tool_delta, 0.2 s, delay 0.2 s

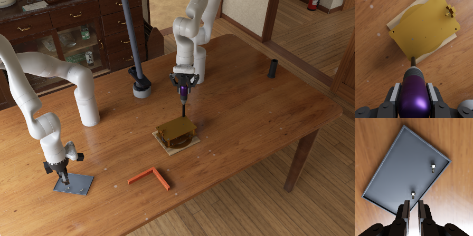R -459 1121 814, 0 100 0, 43 0 -90, 12. L 31 952 1194, -1 100 0, -100 -1 6, 34. Camera 1194, 0 69 72, 100 0 0

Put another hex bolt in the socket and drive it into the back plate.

R506504504500500499500 L499500501499500500466
